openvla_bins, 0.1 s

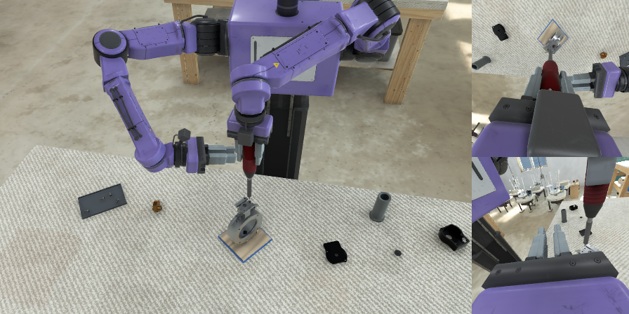R -14 -6 1027, 98 0 20, 14 71 -69, 17. L 34 -2 917, 2 70 72, -96 -19 21, 35. Camera 1008, -3 -70 -72

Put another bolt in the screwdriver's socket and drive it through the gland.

128 128 128 128 128 128 47 128 129 129 128 128 128 68
